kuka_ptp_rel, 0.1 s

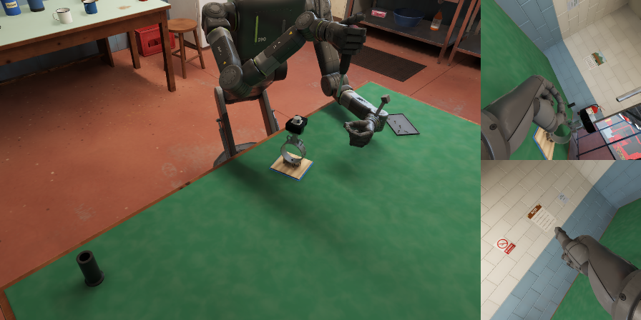R joints 71 4 -47 100 -8 -63 134, 607 88 470, 58 81 6, 81 -58 10, 0, tips 65 95 80, 22 47 75, 5 43 73, -11 42 72, -29 50 75. L joints 35 6 -3 63 106 -59 8, 606 67 146, -10 -97 22, -99 11 2, 0, tips 18 -40 106, 19 -53 108, 7 -44 68, -10 -41 61, -21 -40 55. Torso joints 245. Base. Camera 1429 -578 835, -73 24 -64, 31 95 0

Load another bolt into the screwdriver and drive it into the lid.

L: PTP_REL {A1 0.12, A2 -0.25, A3 -0.10, A4 -0.15, A5 -0.14, A6 0.18, A7 -0.08}
